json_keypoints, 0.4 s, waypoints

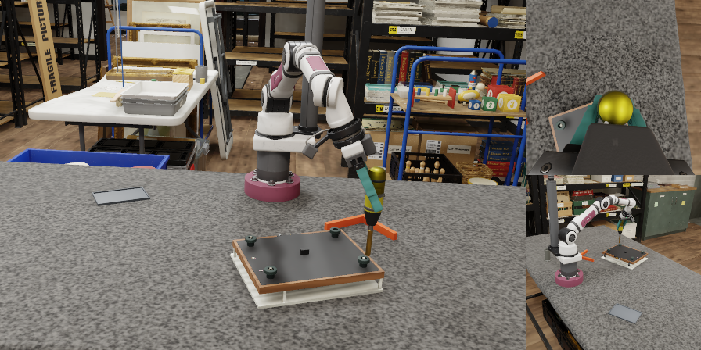R 536 220 196, 4 46 -89, 100 -7 0, 36. Camera 1596 27 608, -94 -3 -33, -5 100 4
{"arm": {"points": [531.6, 165.4, 302.5, 507.9, 222.2, 195.7, 564.1, 218.1, 195.9]}}

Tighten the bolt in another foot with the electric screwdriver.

{"arm": {"points": [532.3, 161.6, 302.0, 526.7, 216.6, 195.0, 547.0, 215.2, 195.1]}}
